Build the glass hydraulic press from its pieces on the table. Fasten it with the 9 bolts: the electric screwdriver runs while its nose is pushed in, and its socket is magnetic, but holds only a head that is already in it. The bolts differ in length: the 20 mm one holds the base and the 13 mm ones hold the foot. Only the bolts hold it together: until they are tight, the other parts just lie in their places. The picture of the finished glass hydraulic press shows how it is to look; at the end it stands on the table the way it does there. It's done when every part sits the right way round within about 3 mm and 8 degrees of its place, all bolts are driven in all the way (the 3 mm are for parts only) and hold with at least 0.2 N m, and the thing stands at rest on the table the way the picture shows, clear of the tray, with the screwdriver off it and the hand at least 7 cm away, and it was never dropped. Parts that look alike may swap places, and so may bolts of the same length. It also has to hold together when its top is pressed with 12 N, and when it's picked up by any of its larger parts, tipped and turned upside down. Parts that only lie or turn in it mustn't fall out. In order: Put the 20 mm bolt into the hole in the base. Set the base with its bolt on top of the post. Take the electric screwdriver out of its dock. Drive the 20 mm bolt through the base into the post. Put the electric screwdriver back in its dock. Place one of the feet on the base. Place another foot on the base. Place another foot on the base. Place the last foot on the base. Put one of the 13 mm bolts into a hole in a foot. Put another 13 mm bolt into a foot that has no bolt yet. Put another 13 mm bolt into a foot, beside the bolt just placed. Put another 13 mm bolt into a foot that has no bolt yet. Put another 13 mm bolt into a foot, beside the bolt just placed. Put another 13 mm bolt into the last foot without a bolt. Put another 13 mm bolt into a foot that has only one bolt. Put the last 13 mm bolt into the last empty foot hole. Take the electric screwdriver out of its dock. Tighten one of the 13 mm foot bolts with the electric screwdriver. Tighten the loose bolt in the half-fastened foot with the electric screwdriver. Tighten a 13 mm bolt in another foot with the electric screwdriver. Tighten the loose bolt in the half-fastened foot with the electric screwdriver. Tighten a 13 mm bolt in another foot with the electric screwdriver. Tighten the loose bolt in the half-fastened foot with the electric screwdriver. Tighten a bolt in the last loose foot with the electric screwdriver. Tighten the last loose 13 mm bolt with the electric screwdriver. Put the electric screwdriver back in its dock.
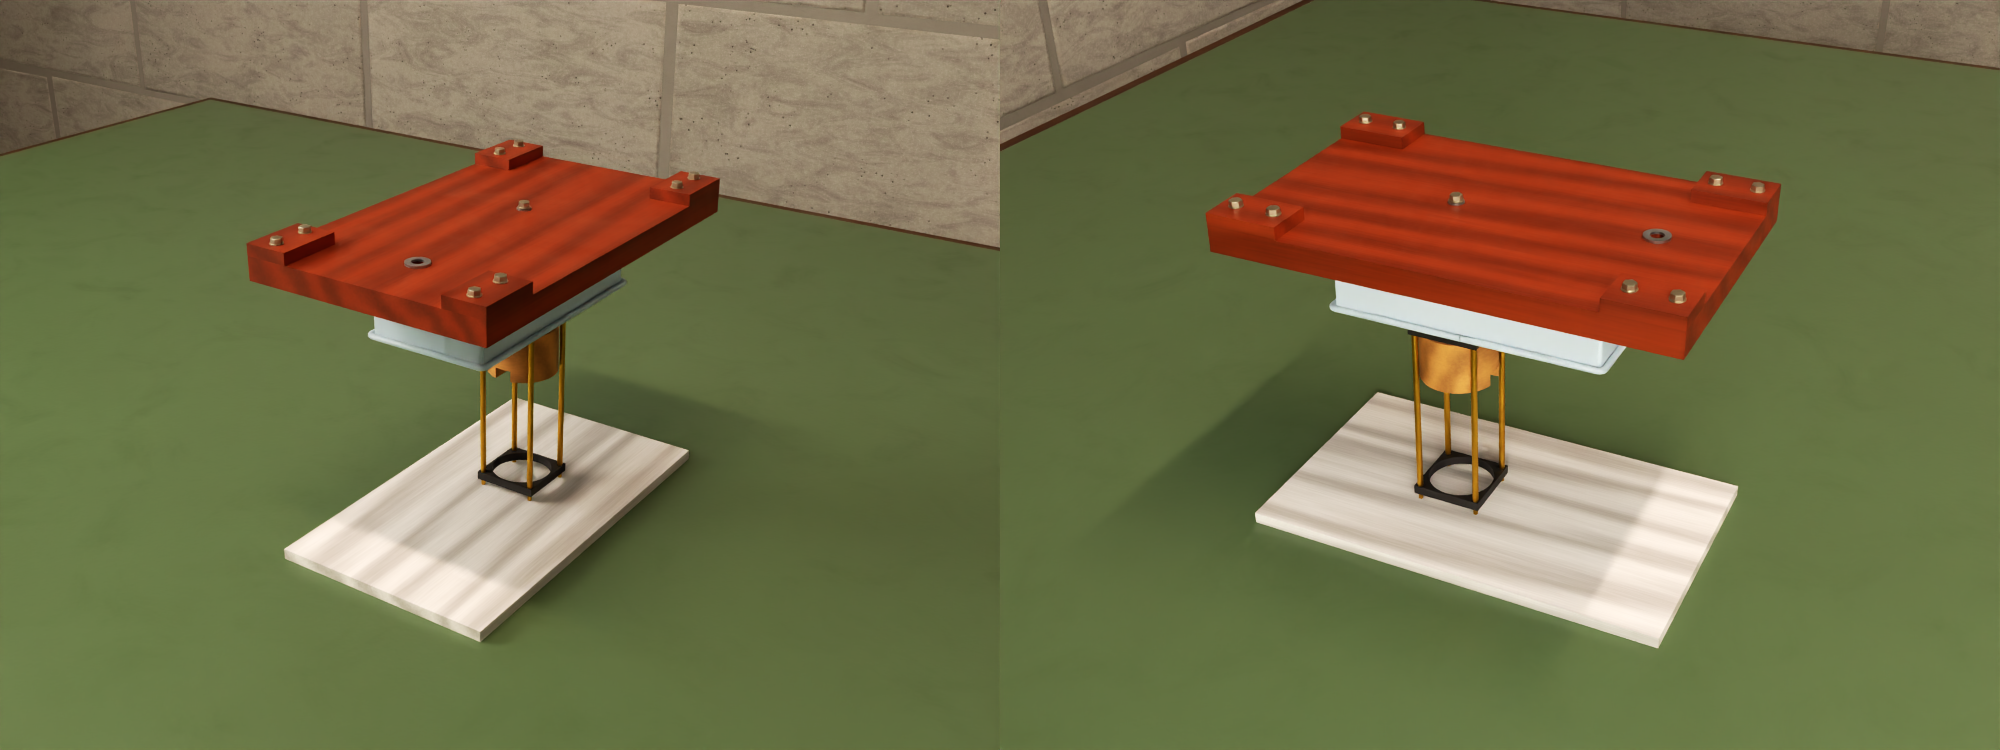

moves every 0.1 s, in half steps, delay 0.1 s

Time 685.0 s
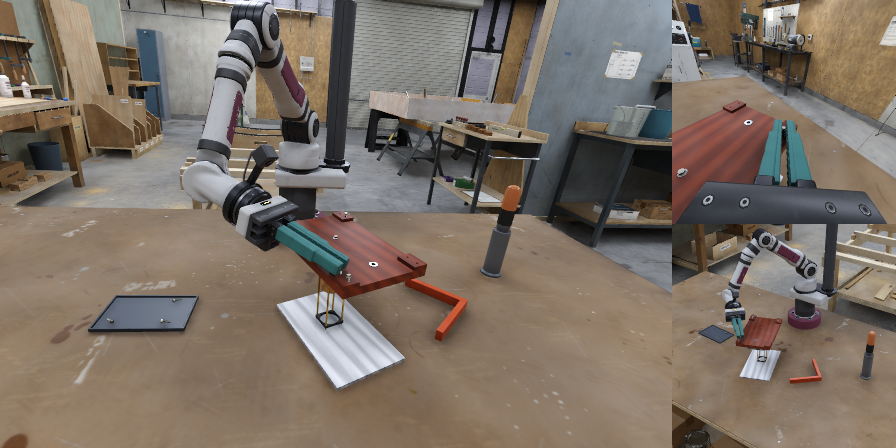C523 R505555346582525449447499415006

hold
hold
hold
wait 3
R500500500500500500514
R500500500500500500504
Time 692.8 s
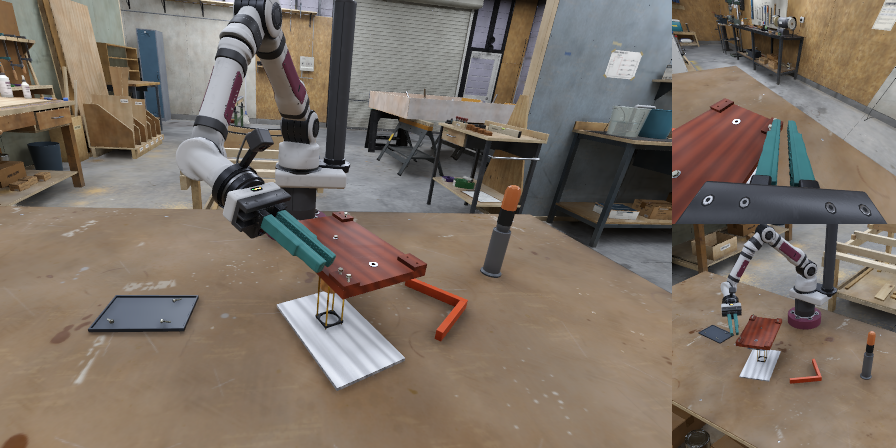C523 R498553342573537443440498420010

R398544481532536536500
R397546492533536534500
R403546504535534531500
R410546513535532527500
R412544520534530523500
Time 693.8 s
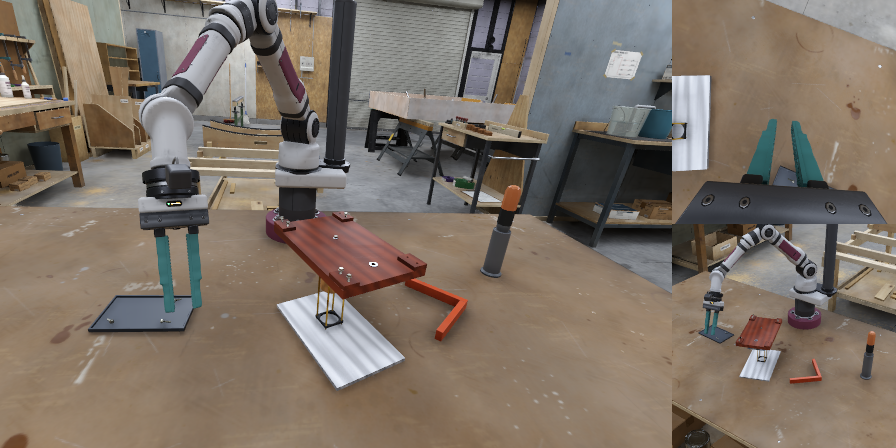C523 R451576347514592462407499463021

R435566581543532510500
R445564580540530507500
R459562571533524505500
R474556552524516503500
R487544531516510504500
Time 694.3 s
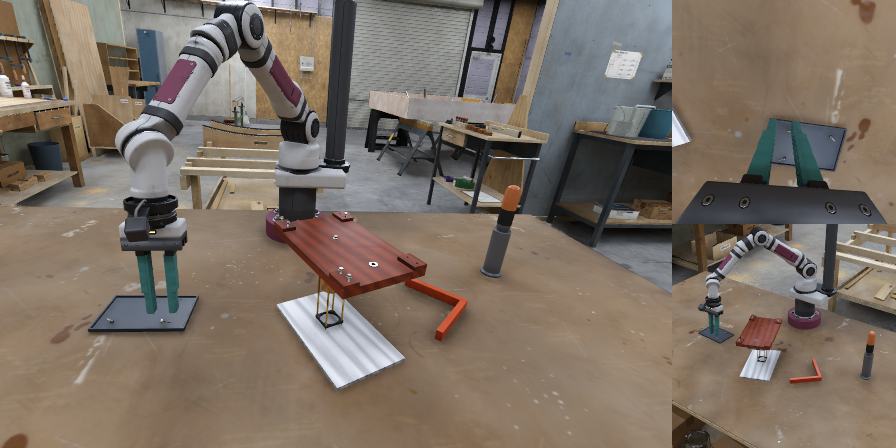C523 R436592366502600493401501488021

R492526515
R497512505
R499504502
hold
hold
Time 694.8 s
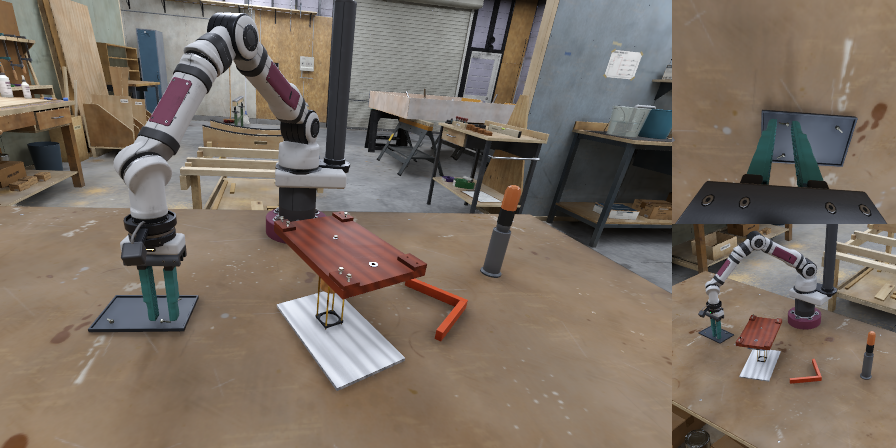C523 R434598370500600500400500492021

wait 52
R500502500
R500506500
R500508500
R501508502
R501510502
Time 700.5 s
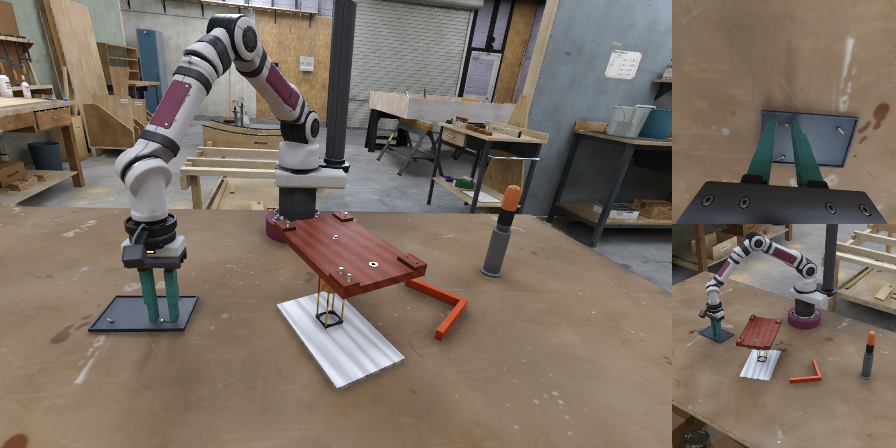C523 R434600370500600500400500492021

R500510500
R500510500
R501508502
R500500500
hold
hold
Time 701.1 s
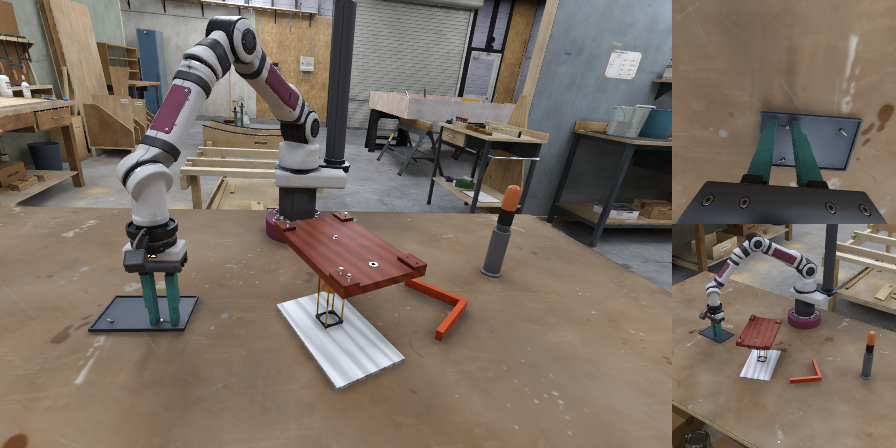C523 R434601371500600500400500492021

hold
hold
hold
hold
hold
hold
hold
hold
hold
hold
hold
hold
hold
hold
hold
hold
hold
hold
hold
R501500502500500500479
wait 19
R500498500
R500494500
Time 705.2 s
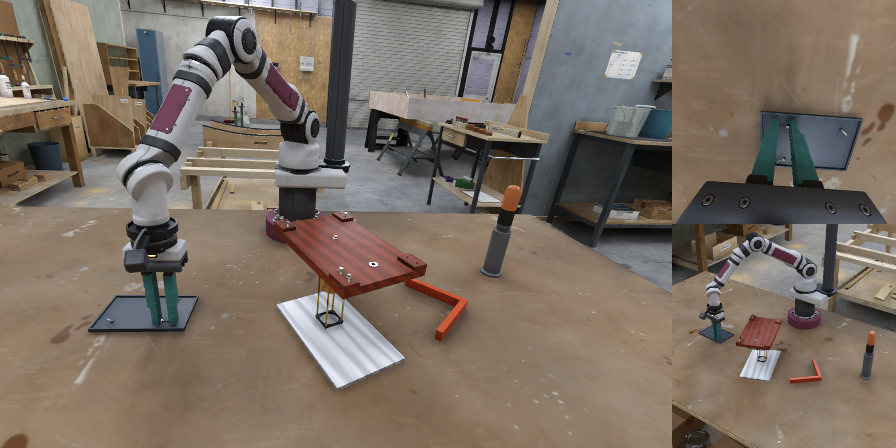C523 R434601371500600500400500492015

R499492504
R500492506
R499494509500498500500
R499496509
R498500507
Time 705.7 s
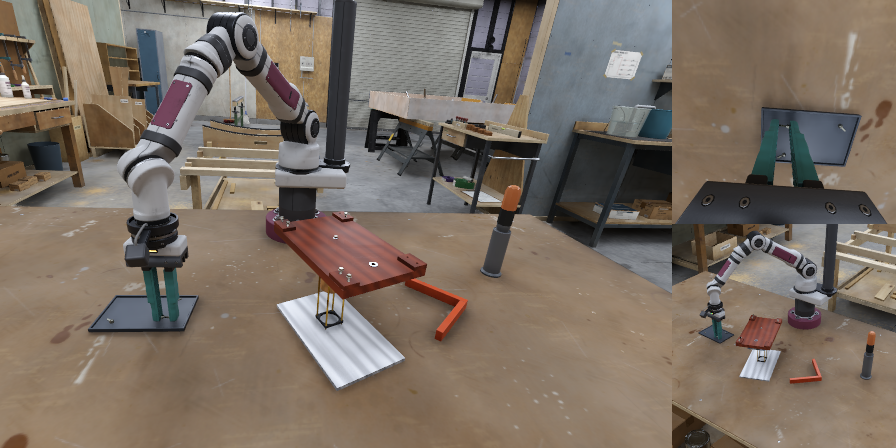C523 R434600372500600500400500492015

R499502504
hold
hold
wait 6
R500502500
R500506500
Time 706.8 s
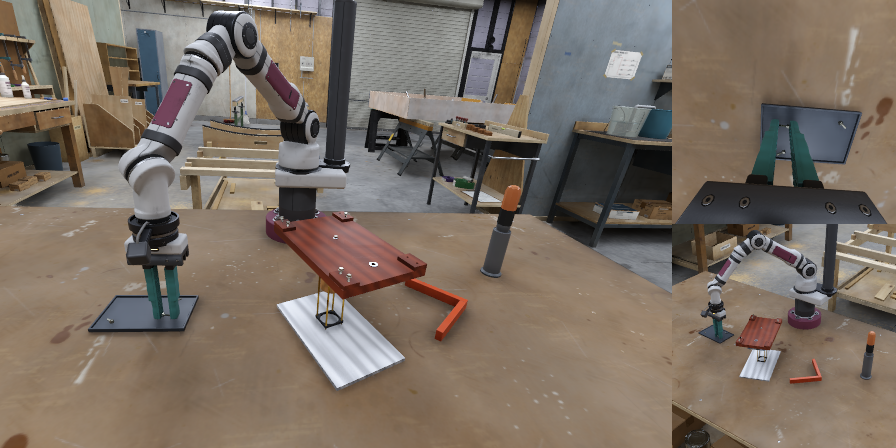C523 R433600373500600500400500491015

R500508500
R500510500
R500510500
R500510500
R500500500
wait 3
